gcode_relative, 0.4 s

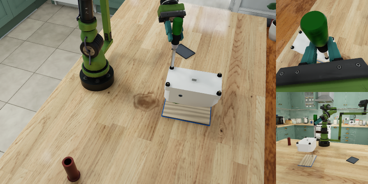R 368 -5 349, 42 -73 -55, -87 -50 1, 30. Camera 497 -789 904, -22 63 -74, 94 34 0

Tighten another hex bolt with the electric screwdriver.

G91 G1 X0.9 Y-10.4 Z-0.5 A3.6 B0.1 C0.1 S0.0
